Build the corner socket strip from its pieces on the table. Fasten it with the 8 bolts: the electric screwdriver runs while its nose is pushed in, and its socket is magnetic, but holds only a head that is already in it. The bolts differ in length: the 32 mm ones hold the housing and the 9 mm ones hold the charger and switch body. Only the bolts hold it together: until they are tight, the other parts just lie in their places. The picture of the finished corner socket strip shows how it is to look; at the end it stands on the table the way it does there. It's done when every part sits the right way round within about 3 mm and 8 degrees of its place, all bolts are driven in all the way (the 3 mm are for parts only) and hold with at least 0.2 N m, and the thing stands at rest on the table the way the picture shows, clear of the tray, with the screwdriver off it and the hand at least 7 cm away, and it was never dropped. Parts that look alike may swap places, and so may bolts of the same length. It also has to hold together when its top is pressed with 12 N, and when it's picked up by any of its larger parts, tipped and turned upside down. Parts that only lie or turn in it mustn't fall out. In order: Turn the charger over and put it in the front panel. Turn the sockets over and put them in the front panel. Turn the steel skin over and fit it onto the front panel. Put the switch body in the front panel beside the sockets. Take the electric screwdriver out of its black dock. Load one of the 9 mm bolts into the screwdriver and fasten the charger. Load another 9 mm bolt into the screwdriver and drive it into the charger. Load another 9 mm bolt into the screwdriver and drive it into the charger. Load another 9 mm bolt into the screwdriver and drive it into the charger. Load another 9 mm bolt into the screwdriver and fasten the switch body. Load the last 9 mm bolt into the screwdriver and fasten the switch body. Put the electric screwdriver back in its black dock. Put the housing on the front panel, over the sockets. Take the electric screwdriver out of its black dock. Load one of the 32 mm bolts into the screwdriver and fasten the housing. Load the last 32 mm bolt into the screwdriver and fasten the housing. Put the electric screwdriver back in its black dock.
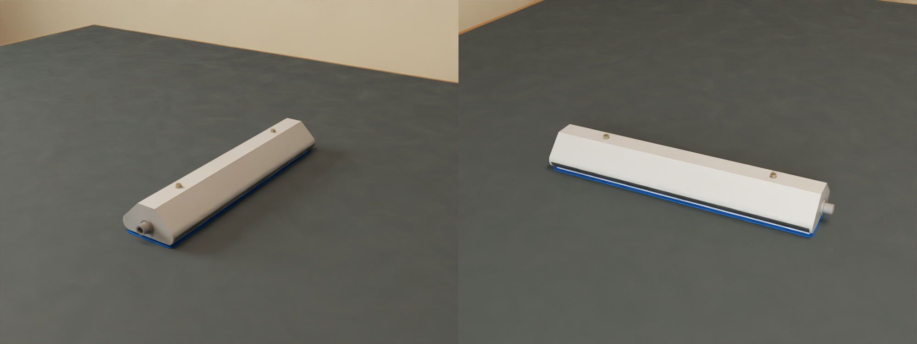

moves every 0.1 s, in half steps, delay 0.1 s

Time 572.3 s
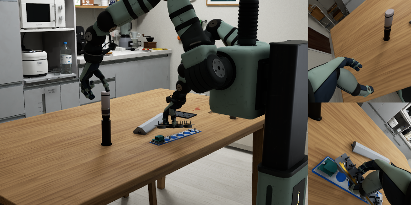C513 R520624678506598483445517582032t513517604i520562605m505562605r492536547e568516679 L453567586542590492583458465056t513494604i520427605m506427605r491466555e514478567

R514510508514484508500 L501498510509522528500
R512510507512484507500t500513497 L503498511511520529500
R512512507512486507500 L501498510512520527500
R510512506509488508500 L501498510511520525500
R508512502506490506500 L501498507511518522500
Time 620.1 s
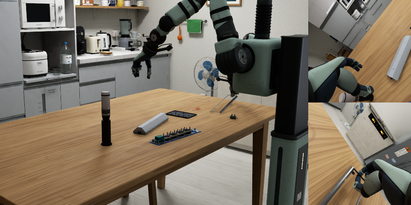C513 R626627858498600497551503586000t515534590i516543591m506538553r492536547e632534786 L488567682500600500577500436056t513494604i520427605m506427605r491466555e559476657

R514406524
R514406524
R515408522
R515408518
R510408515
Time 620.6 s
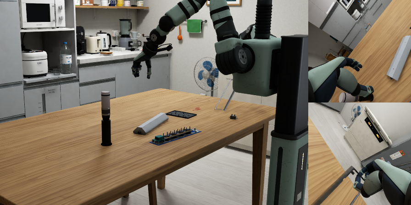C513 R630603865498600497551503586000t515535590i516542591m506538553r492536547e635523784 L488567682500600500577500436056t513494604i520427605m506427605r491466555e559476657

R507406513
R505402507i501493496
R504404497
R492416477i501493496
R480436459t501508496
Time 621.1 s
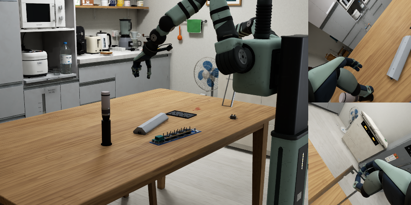C513 R632581868498600497551503586000t515535590i517542591m506538553r492536547e635514781 L488567682500600500577500436056t513494604i520427605m506427605r491466555e559476657

R465464439i500493496
R457488425
R450500417
R447500415i501494496
R449504414t501507496
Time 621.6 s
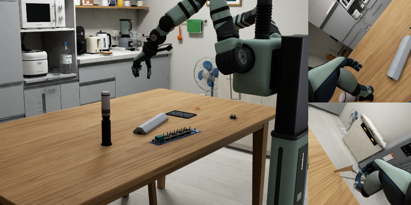C513 R623571853498600498551503586000t514535591i517542591m506538553r492536547e638500773 L488567682500600500577500436056t513494604i520427605m506427605r491466555e559476657

R454510415
R456520415
R456528418m500500501
R456538423r500500501
R458548428
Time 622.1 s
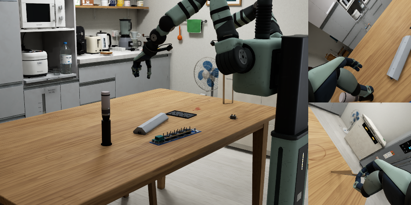C513 R610574831499600498551502586000t514535591i516542591m506538553r492536546e637493767 L488567681500600500577500436056t513494604i520427605m506427605r491466555e559476658

R457558434
R460566441
R463574447
R466582451495498504500
R470590456
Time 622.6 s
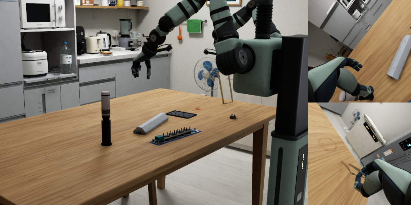C513 R600583813500600499552501585000t514535591i516542592m506538554r492534544e627494765 L487567680501600501577500436056t513494604i520427605m506427605r491466555e558476658

R472576452t502509495i502492495
R475570447t501507496i501494496
R475572447
R474578456t501506496i501495496
R477584464m500500501r500500501
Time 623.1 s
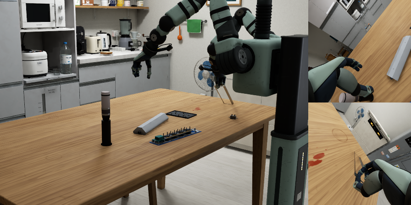C513 R592607799498600497552503586000t515535591i517542592m506538554r492536548e613504768 L488567682500600500577500436056t513494604i520427605m506427605r491466555e559476658

R482588471t501506496
R486586476t501508496i500493496
R490582481t501508495i500493495m500500499r500500499
R493574487t501508496
R497560494t502506496i501494496
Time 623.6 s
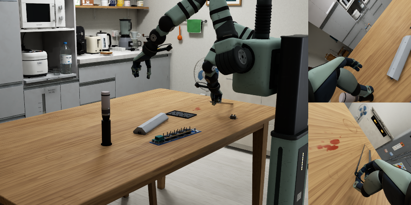C513 R587630792499600497552503586000t514536591i517542591m506538554r492536548e600522768 L488567682501600500577500436056t513494604i520427605m506427605r491466555e559476657

R501540498
R503520499
Rt502507496
hold
hold
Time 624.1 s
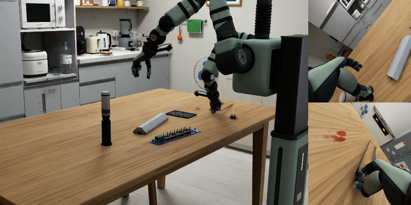C513 R586640791498600497552503586000t514535591i516542591m506538553r492536547e597530767 L488567682500600500577500436056t513494604i520427605m506427605r491466555e559476657

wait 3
Rt502506496i501495496m500500501r500500501
Rt501501498i500500498m500499504r500499503
R501500498t501499500i500502500r500498506
R500502500t501494500i499507500m500499506r500498507
Rt500497501i499504501
R503500499t500495500i499506500m500500504
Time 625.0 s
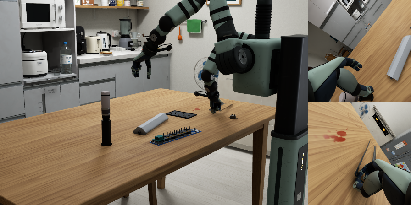C513 R586640791498600497552504586000t514534590i516544591m506536558r492534553e597530767 L488567682501600500577500436056t513494604i520427605m506427605r491466555e559476657

Rt500493500i499507500
Rt500490500i499509500
Rt500489500i499511500m499500501
Rt499490500i499510500
hold
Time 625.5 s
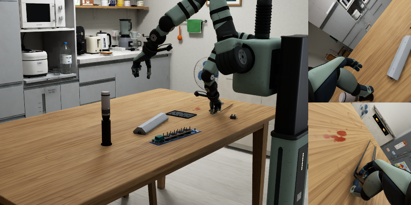C513 R586640791498600497551504586011t514523591i514556591m506536562r492534555e597530768 L488567682501600500577500436056t513494604i520427605m506427605r491466555e559476657

hold
hold
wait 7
R501488498
R501472498
R500452500
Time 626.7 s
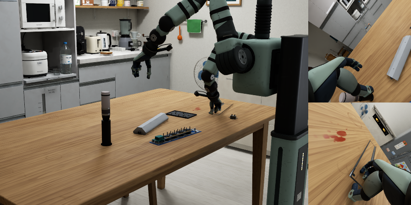C513 R586639791498600497551504586021t513516590i514563591m505536562r492534555e597530768 L488567682501600500577500436056t513494604i520427605m506427605r491466555e559476657

R501434498
R501424498e525444500
R502426501
R502438501
R503452499
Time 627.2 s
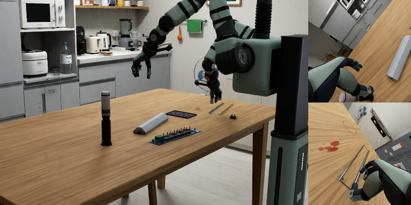C513 R586623791498600497552504586021t513516590i514563591m505536562r492534555e602516767 L488567682500600500577500436056t513494604i520427605m506427605r491466555e559475658

R503470499
hold
hold
hold
hold
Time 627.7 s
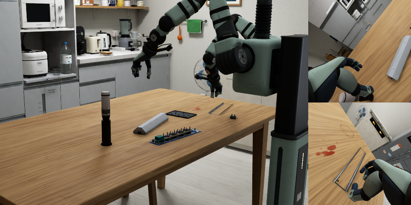C513 R586616791498600497551504586021t513516590i514563591m505536562r492534555e605511766 L488567682501600500577500436056t513494604i520427605m506427605r491466555e559476658

hold
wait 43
B504501500
B514502500
B526504500
B531505500
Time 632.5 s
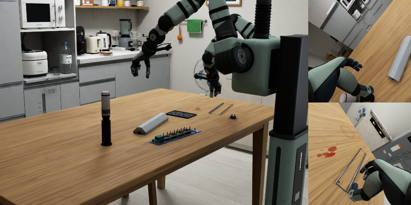C513 R584616793498600497551504586021t513516590i514563591m505536562r492534555e603511768 L486566683500600501577500436056t513494604i520427605m506427605r491466555e556476659

B527505500
B516503500
hold
hold
hold
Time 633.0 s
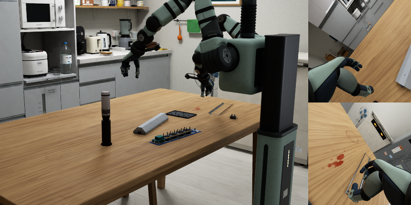C513 R573617799499600497552503586021t513516590i514563591m505536562r492534555e593511773 L475568689501600500577499436056t513494604i520427605m506427605r491466555e547475664

hold
hold
hold
hold
hold
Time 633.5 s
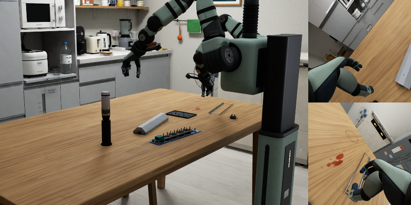C513 R574617798499600497551504586021t513516590i514563591m505536562r492534555e593511773 L476568689501600500577499436056t513494604i520427605m506427605r491466555e547476664

hold
hold
hold
Rt500499501i500501502m500500501
Rt501496507i500506509m500501510
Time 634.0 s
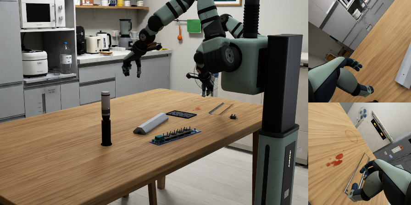C513 R575616798498600497551504586021t513516590i514563591m505536562r492534555e594511773 L476567688501600500577500436056t513494604i520427605m506427605r491466555e547476664

Rt501487513i502516513m499510528
Rt501478512i504521511m500535540
Rt499478506i506518504m500546532
Rm501543515
Ri503503499m501525502
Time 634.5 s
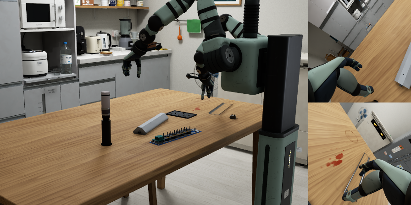C513 R575616798498600497551504586074t514493604i518587605m504572605r492534555e594511773 L476567688500600500577500436056t513494604i520427605m506427605r491466555e547476664

Rt499498499m501511499
hold
hold
hold
hold
R503494499t500504501i500498500m500497500
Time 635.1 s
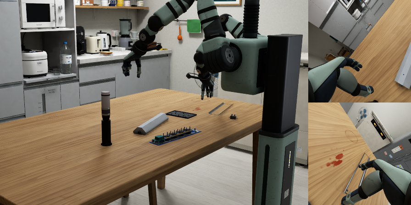C513 R575616798498600497551504586081t513490603i520587605m505589605r492534555e594511773 L476567688501600500577500436056t513494604i520427605m506427605r491466555e547476664

R505480503500502500500t500506502i500499500m500499500
R512472507500508500500t500512503i500498501m500496501r500500499
R518476513500520500500t500501501i500501499m500497500r499500500
R521486516500528500500i500502499
R521494519501534498500r500500501
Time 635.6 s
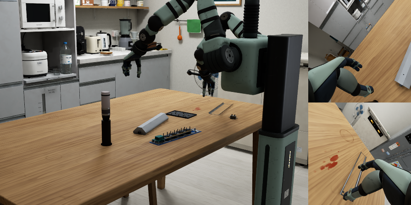C513 R577612800498600497560504580075t513497605i520583606m505585605r491533555e596508773 L477567688500600500577500436056t513494604i520427605m506427605r491466555e547476664

R525500521501536498500
R526502519500538500500
R527502517502538501500
R526502519503536499500
R526502519501536498500
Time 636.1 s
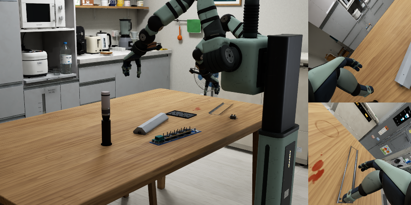C513 R583612806498600498583503556078t513494605i520584605m505585605r492534556e598511776 L476567688501600500577500436056t513494604i520427605m506427605r491466555e547476664

R524504518500536500500e496518507
R523506520500538500500
R523506520500536500500e493520505
R525506521500536500500
R525504521501536498500
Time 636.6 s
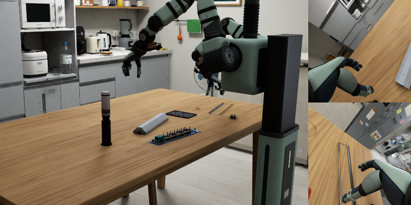C513 R590614811498600499597502525078t513494605i520584605m505585605r492534556e598516778 L476567688501600500577500436056t513494604i520427605m506427605r491466555e547476664

R526506519501538498500e492526507
R524506518500538500500
R523506515500536500500
R525508516500536500500
R525510516500536500500
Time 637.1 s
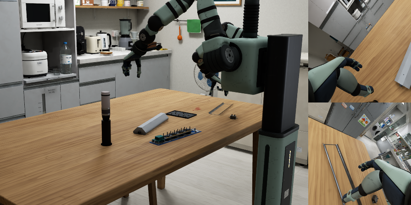C513 R596615817499600499600501491078t513494605i520584605m505585605r492534556e597522781 L476567688501600500577500436056t513494604i520427605m506427605r491466555e547475664

R523514515500536500500e489536503
R518518513500536500500
R515520511501532498500
R512524507501526498500
R508532502500514500500
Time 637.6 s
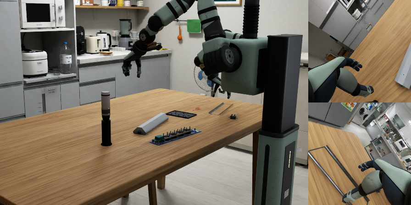C513 R600620821499600500592500461078t513494605i520584605m505585605r492534556e596531783 L477567688500600500577500436056t513494604i520427605m506427605r491466555e548476664

R504530500
R504518497
R502504497500500500500
hold
hold
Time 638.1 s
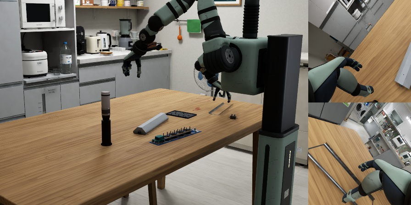C513 R601626822499600499590500457078t513494605i520584605m505585605r492534556e596538783 L477567688500600500577500436056t513494604i520427605m506427605r491466555e548476664

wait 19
R502500497
R505512496500502500500
R506526494
R506536494
R506542494500502500500
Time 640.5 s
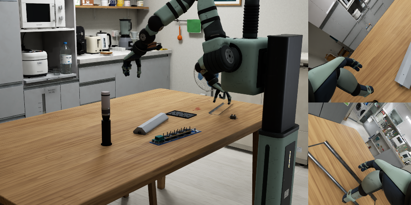C513 R602629821499600499590500456078t513494605i520584605m505585605r492534556e596540784 L477567688500600500577500436056t513494604i520427605m506427605r491466555e548476664

R505538496
R505528496
R504514497
hold
hold
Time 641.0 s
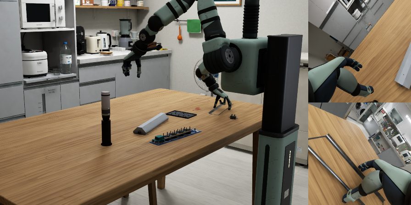C513 R602637821500600499589500455078t513494605i520584605m505585605r492534556e596547783 L477567688500600500577500436056t513494604i520427605m506427605r491466555e548476664

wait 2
Rt500502500i500498500m500497501
Rt500506500i500494500m500493500
Rt500509500i500491500m500490500
Rt500506500i500496500m500490500
Rt500498500i500496500m500494501
R499500497502500501500t500501500i500499500m500499501
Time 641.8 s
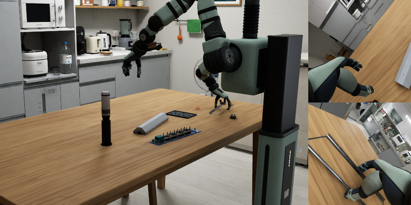C513 R603637821500600499589500455065t513501605i520577605m505578605r492534556e596547783 L477567688500600500577500436056t513494604i520427605m506427605r491466555e548476664

Rt500506500i500498500m500497500r500500498
Rt500508500i500498500
Ri500497500m500496500r500500497
Rt500505500i500495500m500495500
R501498498m500494500r500500498
R500492500t500506500i500495500r500500498
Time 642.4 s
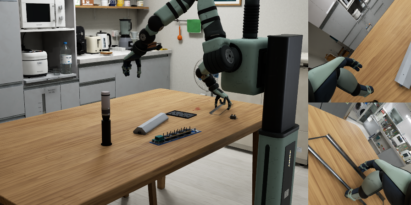C513 R603637821500600499589500455063t513502604i520576605m505578605r492534553e596547783 L477567688500600500577500436056t513494604i520427605m506427605r491466555e548476664

R500482500r500500498
R501466498m500497500r500500498
R503452495r500501498
R503440495
R503436495
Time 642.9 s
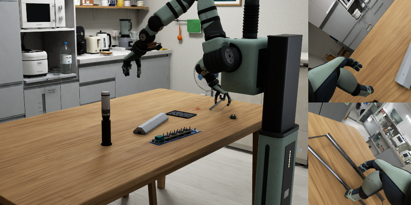C513 R602629821499600500590501455062t513502604i520575605m505576605r492534550e597541784 L477567688500600500577500436056t513494604i520427605m506427605r491466555e548476664

R502442497r500501499
R500458496
R499480497
Rt501507500
hold
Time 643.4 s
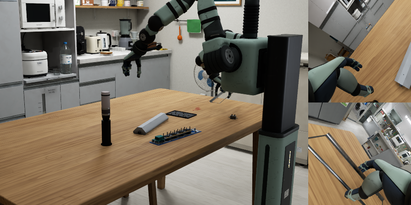C513 R602619821499600500589501455062t513502604i520575605m505576605r492535549e598532784 L477567688500600500577500436056t513494604i520427605m506427605r491466555e548476664

R502498497
Rt501507501
hold
hold
hold
Rt500507500
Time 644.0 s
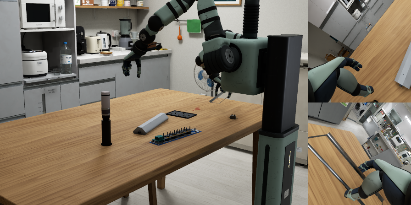C513 R602619821499600500589500455062t513502604i520575605m505576605r492535549e598532784 L477567688500600500577500436056t513494604i520427605m506427605r491466555e548476664

hold
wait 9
B498503500
B494510500
B488520500
B482529500
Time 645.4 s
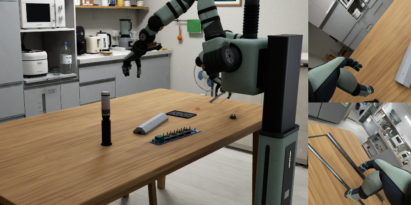C513 R602619820499600499589500455062t513502604i520575605m505576605r492535549e598532782 L476567688500600500577500436056t513494604i520427605m506427605r491466555e547476662

B477538500
B473545500
Rt499507500 B470551500
B467555500
B465557499
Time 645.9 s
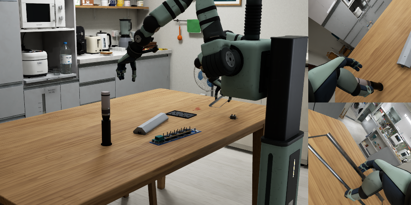C513 R598619792499600500589500455062t513502604i520575605m505576605r492535549e594531758 L472567659500600500577500436056t513494604i520427605m506427605r491466555e543476638

Rt500507501 B464558499
Rt501507501 B465558500
B467556500
B469551500
B472546500
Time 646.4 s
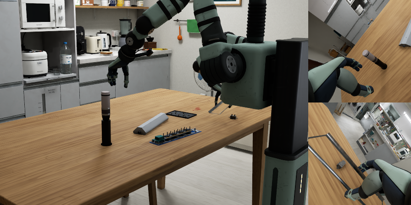C513 R592618756499600500589501455062t513502605i520575605m505576605r492535549e588532723 L466567624500600500577500436056t513494604i520427605m506427605r491466555e538476603

B476539500
B481532500
B486523500
B492513500
hold
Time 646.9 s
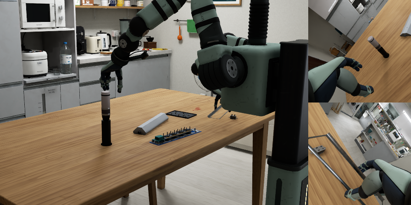C513 R589618736500600500589500455062t513502605i520575605m505576605r492535549e584532700 L463567604501600501577500436056t513494604i520427605m506427605r491466555e534476581

hold
hold
hold
hold
hold
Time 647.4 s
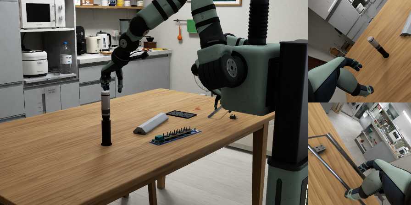C513 R589619737499600500589500455062t513502605i520575605m505576605r492535549e585532699 L463567605500600500577500436056t513494604i520427605m506427605r491466555e534476580

hold
hold
hold
Ri499496500
hold
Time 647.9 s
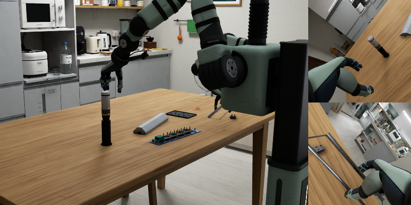C513 R589619737499600500589500455062t513502605i520575605m505576605r492535549e585532699 L463567604500600500577500436056t513494604i520427605m506427605r491466555e534476580

hold
hold
hold
R498498495500496500500
R492498489500490500500
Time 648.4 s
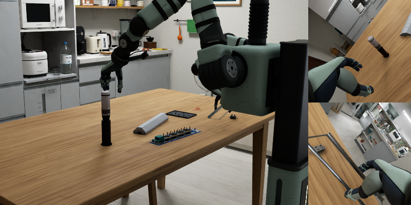C513 R589619736499600500589500455062t513502605i519575605m505576605r492535549e585532699 L463567604500600500577500436056t513494604i520427605m506427605r491466555e534476580

R485498485500482500500
R480498479500474500500
R474498476500468500500i500496501
R473498475500464500500
R474500474500464500500
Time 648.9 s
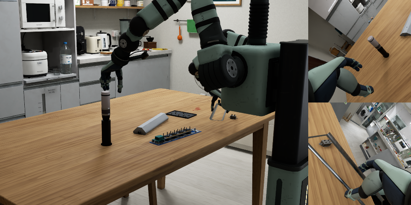C513 R584619732500600499597500476062t513502605i519576605m505576605r492535549e583527697 L463567604500600500577500436056t513494604i520427605m506427605r491466555e534476580

R474500474500464500500
R472500473500462500500
R471500474499462502500
R474500474499464502500
R473498475500464500500
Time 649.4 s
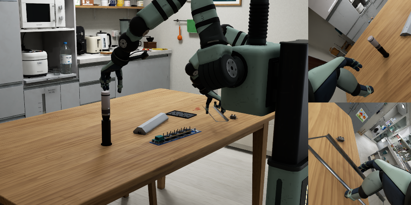C513 R577619726500600499600501507062t513502605i520576606m505576605r492535549e580522694 L463567604501600500577500436056t513494604i520427605m506427605r491466555e534476580

R473498475500464500500
R473498475500462500500
R473498475500462500500
R473498475500464500500
R473498475500464500500
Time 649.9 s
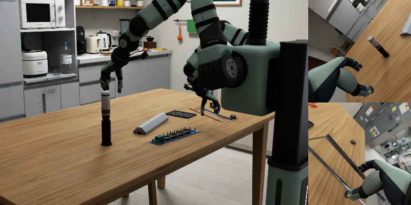C513 R569620719500600499590501543062t513502605i520576606m505576605r492535549e576517689 L463567604501600500577500436056t513494604i520427605m506427605r491466555e534476580

R473498475500462500500
R473500475500462500500
R474500474500464500500
R472500473500464500500
R473500475500464500500
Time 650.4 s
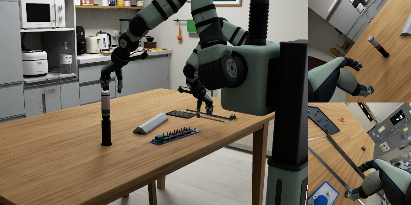C513 R561620713501600498571501571062t513502605i520576606m505576605r492535549e572514683 L463567604501600500577500436056t513494604i520427605m506427605r491466555e534476580

R473500475500464500500
R473500475500462500500
R472502477500462500500
R473502478500464500500
R474500476498464499500
